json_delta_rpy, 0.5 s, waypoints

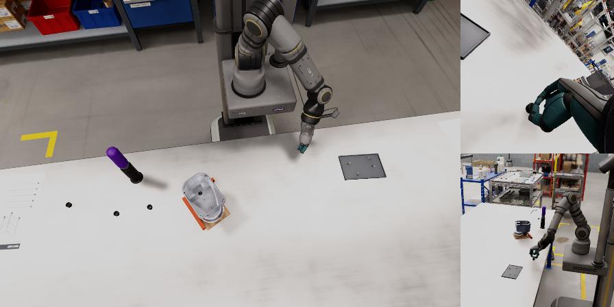R 379 162 12, 0 0 -100, 87 -50 0, 0, tips 15 35 90, 16 46 91, 5 37 55. Base. Camera 811 -130 870, -46 2 -89, 11 99 -4

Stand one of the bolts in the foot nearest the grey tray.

{"arm": {"position": {"x": -0.4, "y": -0.6, "z": -1.4}, "rotation": {"roll": 0.0, "pitch": -0.1, "yaw": 0.0}, "thumb": {"thumb_x": 0.1, "thumb_y": 1.7, "thumb_z": -1.0}, "index": {"index_x": 0.6, "index_y": -2.9, "index_z": -1.6}, "middle": {"middle_x": 0.0, "middle_y": 0.1, "middle_z": -0.6}}, "base": {"forward": 0.0, "left": 0.2, "turn_left": 0.0}}
